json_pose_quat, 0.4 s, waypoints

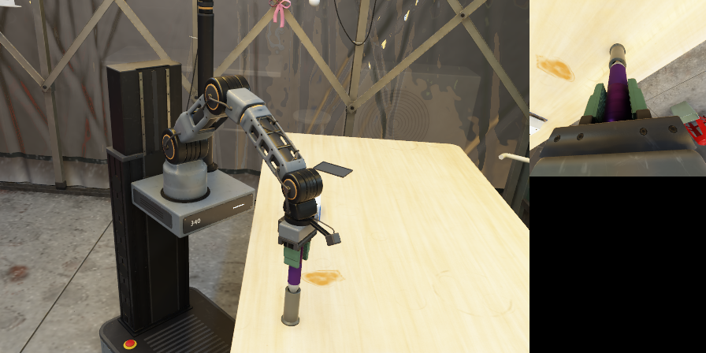R 604 -58 951, 2 0 -100, 23 -97 0, 32. Base. Camera 1265 -820 1613, -65 63 -41, 68 73 5
{"arm": {"position": [0.604, -0.058, 0.951], "rotation": [0.001, 0.993, 0.117, 0.008], "gripper": 0.032}, "base": [0.000, 0.000, 0.000]}

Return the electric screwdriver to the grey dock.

{"arm": {"position": [0.603, -0.058, 0.943], "rotation": [0.001, 0.993, 0.118, 0.005], "gripper": 0.001}}
